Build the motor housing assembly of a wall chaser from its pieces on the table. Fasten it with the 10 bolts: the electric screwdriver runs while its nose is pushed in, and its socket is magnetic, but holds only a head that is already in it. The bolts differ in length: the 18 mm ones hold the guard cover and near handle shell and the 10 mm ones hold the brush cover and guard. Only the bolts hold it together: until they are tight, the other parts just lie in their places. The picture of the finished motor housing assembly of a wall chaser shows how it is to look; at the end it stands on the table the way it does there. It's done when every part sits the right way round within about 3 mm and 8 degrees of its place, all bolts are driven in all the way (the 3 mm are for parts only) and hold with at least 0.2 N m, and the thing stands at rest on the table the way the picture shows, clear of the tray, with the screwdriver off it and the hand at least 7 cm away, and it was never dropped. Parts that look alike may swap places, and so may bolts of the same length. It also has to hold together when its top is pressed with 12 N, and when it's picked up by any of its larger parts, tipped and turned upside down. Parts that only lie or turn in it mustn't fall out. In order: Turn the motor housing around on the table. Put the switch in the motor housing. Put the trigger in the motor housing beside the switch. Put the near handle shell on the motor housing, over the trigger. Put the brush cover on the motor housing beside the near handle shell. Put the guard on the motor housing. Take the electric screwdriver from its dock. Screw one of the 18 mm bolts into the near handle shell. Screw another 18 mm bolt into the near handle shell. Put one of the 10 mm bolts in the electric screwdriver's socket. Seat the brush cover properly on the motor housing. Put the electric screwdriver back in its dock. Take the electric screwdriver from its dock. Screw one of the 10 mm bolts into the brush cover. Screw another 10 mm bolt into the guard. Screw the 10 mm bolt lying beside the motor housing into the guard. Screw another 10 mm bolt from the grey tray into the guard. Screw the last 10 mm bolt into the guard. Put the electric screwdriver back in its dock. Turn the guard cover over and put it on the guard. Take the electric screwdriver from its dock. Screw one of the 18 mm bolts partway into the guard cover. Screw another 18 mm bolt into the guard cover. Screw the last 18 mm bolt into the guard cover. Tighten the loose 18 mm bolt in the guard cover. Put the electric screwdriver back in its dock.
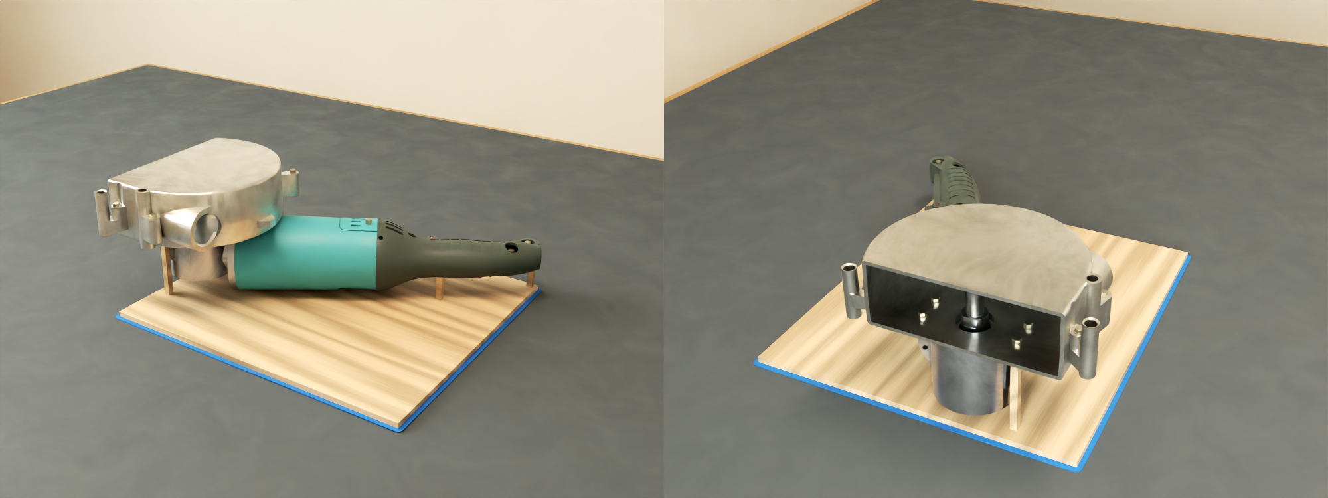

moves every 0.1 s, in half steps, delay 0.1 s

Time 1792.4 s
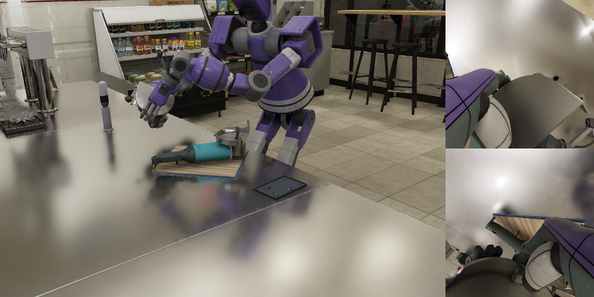C520 R436607635543465417517594469000t515540624i524550626m507551626r490543556e445599750 L429596643462555574543439567096t515532611i521375612m504375613r487374609e529580634

L492500496504492492500
Rm497478484 L494500496502494495500t500499500
hold
Lt501499500
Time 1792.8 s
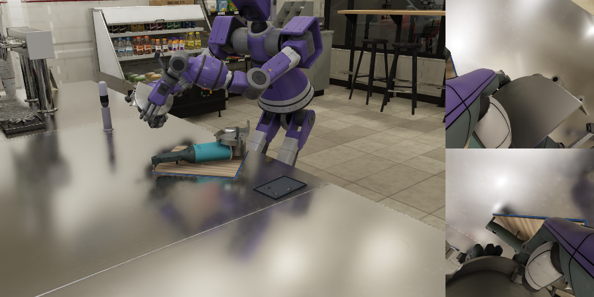C520 R435607635543465417517594469000t516540624i524550626m506551625r490543556e445599750 L428596643462555574538436567096t515532611i521375612m504375613r487374609e528578634

Li500503502m500503502r500502502
Li500505504m500505504r500504504
Lt499500500r500505504
Li500504503m500505503r500506504
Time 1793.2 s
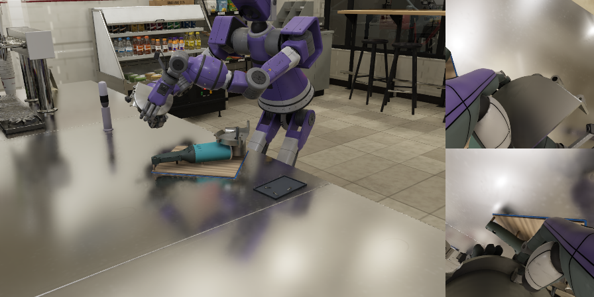C520 R435608635543465417517594469000t516540624i524551626m506551625r490543556e445599750 L428596643462555574538436567096t516532610i521378614m504377615r487376611e528578634

Li500500499m500505503r500506504
Li500499499m500504503r500505503
Lm500504503r500505503
Li500499499m500504503r500505503
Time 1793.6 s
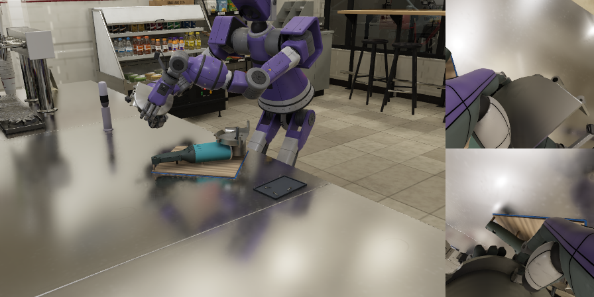C520 R436608635543465417517594469000t516540624i524550626m506551625r490543556e445599750 L428596643461555574538436567096t515533610i521380614m504383619r487384616e528578634

Lm500504503r500504503
Lm500505503r500504503
Li500498499m500505503r500505503
Lt500492505i500502501m500502500r500498499
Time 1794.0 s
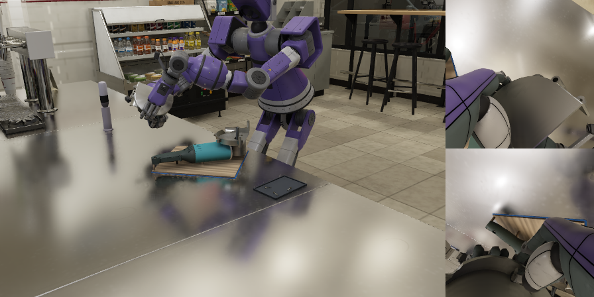C520 R436608635543465417517594469000t516540624i524550626m506551625r490543556e445599750 L428596643462555574538436567096t515533610i521379613m504387622r487389620e528578634

Lt501484509i499508504m500504500
Lt501478510i499512505m500507500
Lt500485507m500509501
Lt500485505i500512505m500516503r500505502
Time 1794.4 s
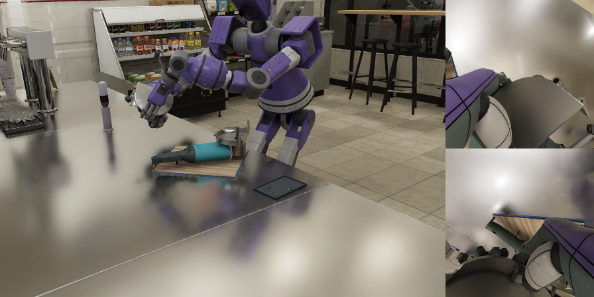C520 R435607635543465417517594469000t516540624i524550626m506551625r490543556e445599750 L428596643461555574538436567096t515519618i521386617m504389622r487387619e528578634

Lt500487504m500517504
Lt500487504i500509505m501517504r500505501
Lt500486504i499509504m501517503r500503501
hold
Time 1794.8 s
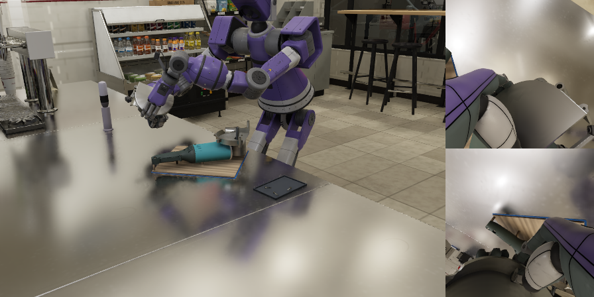C520 R435608635543465417517594469000t516540624i524550626m506551625r490543556e446599751 L428596642461555574538436567096t515515620i521390620m504392625r487393620e528578634

Lt499487503i499510504m500518502r500503501
R501498497 L499500504i499511504r500504501
Lt498489502m501519501
Lt497489502
Lt497490502
Lm501520502r501504502
hold
Lr501506502
hold
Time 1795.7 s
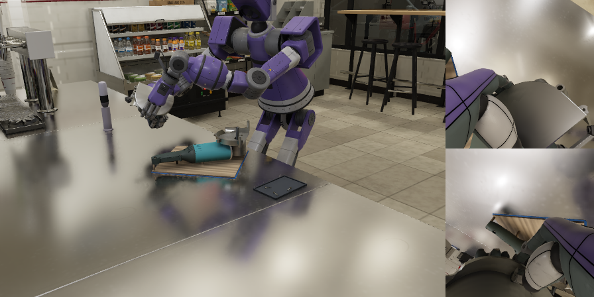C520 R435608636543465417517593469000t515540624i524550626m506551625r490543556e446599751 L428595642461555574538436567096t515513621i521389620m504392626r487395622e528578634

hold
hold
Lt497490502
Lr500506502
Li499512504r500507502
hold
Lm501521502r501507502
hold
Lt497490502
Lr501508502
Ri492474485
hold
Lm502521501
Rt506536479
hold
Rt506536480 Lm501521501
hold
hold
hold
hold
hold
hold
Lr500507502
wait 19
Lr501506501
hold
hold
hold
hold
Lt498489502
hold
hold
hold
hold
hold
Rt503523490i495484492m498486491
Rt500504499i499497499m500497499
Rt500499500i500501500m500501500
